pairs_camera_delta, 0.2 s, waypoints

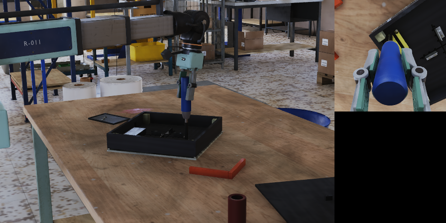R 57 -54 1747, -12 98 15, -61 -19 77, 31. Base. Camera 583, -2 -97 -25

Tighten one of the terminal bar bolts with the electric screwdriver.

position x=+2 y=+0 z=+0 rotation rx=+0.1 ry=+0.1 rz=-0.6 grip=-10
